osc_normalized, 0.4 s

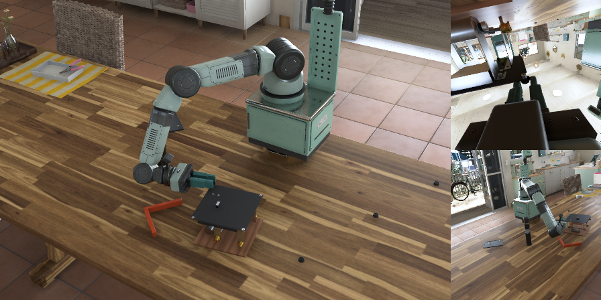R 432 -55 125, -31 95 1, -95 -31 0, 18. Camera 1577 808 1263, -67 -47 -58, -55 83 -4

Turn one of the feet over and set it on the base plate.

[0.000, -0.001, 0.002, 0.004, 0.004, 0.001, 0.30]
